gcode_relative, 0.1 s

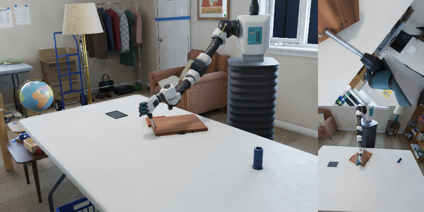R 521 -693 134, -3 -96 -28, 95 6 -30, 0, tips 35 64 103, 20 38 68, 6 37 67, -9 34 62, -23 34 57. Base. Camera 2206 -254 692, -94 -17 -29, -17 98 -4

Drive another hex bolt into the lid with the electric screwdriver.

G4 P0
